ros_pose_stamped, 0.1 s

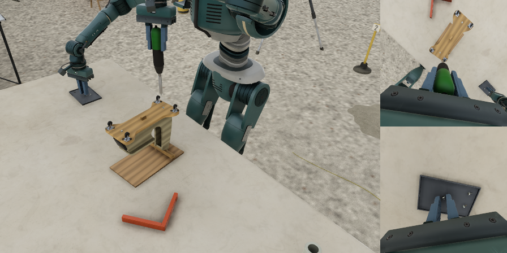R 488 -409 29, 1 0 -100, 46 -89 1, 14. L 387 91 390, 10 8 -99, 56 -83 -1, 34. Base. Camera 899 927 800, -49 -64 -60, -79 61 0
right_pose: {position: {x: 0.4876, y: -0.4093, z: 0.0293}, orientation: {x: 0.972, y: 0.235, z: 0.006, w: 0.002}}
right_gripper: {position: 0.0142}
left_pose: {position: {x: 0.3870, y: 0.0909, z: 0.3902}, orientation: {x: -0.954, y: -0.294, z: -0.061, w: 0.025}}
left_gripper: {position: 0.0336}
base: {forward: 0.0000, left: 0.0000, turn_left: 0.000}

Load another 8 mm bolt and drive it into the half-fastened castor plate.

right_pose: {position: {x: 0.4874, y: -0.4093, z: 0.0294}, orientation: {x: 0.972, y: 0.236, z: 0.008, w: 0.002}}
left_pose: {position: {x: 0.3873, y: 0.0906, z: 0.3882}, orientation: {x: -0.954, y: -0.294, z: -0.061, w: 0.025}}
left_gripper: {position: 0.0000}
base: {forward: 0.0000, left: 0.0002, turn_left: 0.000}
